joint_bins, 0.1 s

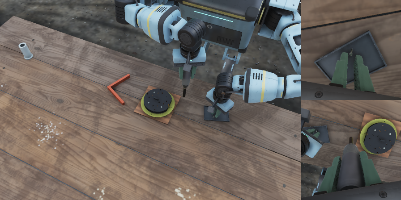R joints 135 10 -84 87 -76 99 50, 481 7 275, 0 0 -100, 48 -88 0, 31. L joints 115 39 -103 117 79 -78 56, 431 149 29, 0 0 -100, -39 -92 0, 12. Torso joints 368. Base. Camera 1141 199 1068, -51 -27 -82, -44 90 -3

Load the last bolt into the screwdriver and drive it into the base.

128 128 128 128 128 128 128 1 127 128 127 127 127 129 129 28 128 128 128 128
